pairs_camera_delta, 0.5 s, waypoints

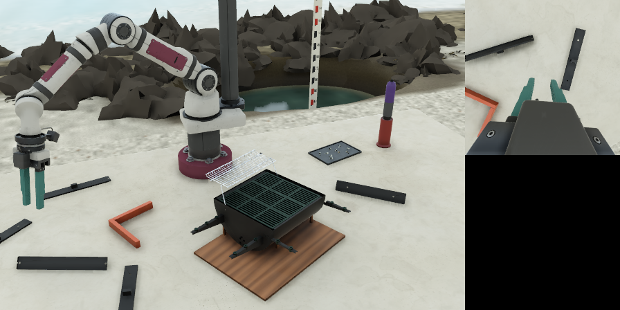R -493 116 1229, -7 96 28, -91 -18 37, 32. Camera 773, -3 -88 -47

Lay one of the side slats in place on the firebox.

position x=-84 y=+42 z=+11 rotation rx=-1.9 ry=+4.4 rz=+3.3
